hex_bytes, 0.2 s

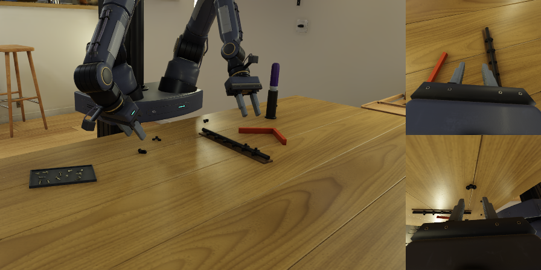R -174 332 1041, 35 77 54, -84 0 55, 40. L 168 298 1210, 27 76 -59, -91 -1 -42, 38. Base. Camera 397, 1 30 95, 100 -5 0

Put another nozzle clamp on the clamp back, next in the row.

8977D38977F8793800A2177A6B86457166E7922A6B800800800
